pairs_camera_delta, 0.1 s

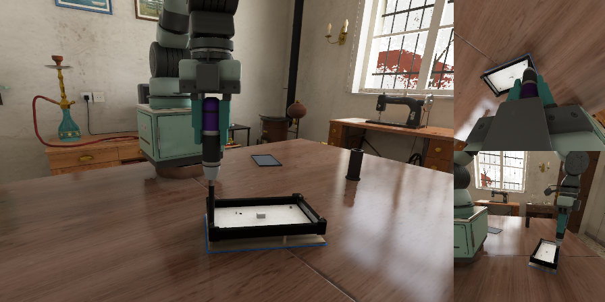R -27 -25 409, -2 97 26, -100 -4 8, 32. Camera 307, 2 -96 -27

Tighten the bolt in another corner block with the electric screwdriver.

position x=+0 y=+0 z=+0 grip=-10
